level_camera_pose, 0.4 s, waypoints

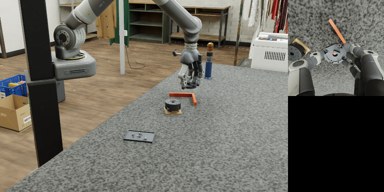R 234 482 1452, 2 100 2, 66 -3 75, 69, tips 0 -50 176, 30 30 178, 0 43 178, -30 32 178. Base. Camera 1339, 0 36 93, 100 0 0
R558621613502600502566497575069t500500500i500500500m500500500r500500500 B500500500

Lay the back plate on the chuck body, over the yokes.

R542614576502600501588498548055t500513499i500494499m500493499r500491498
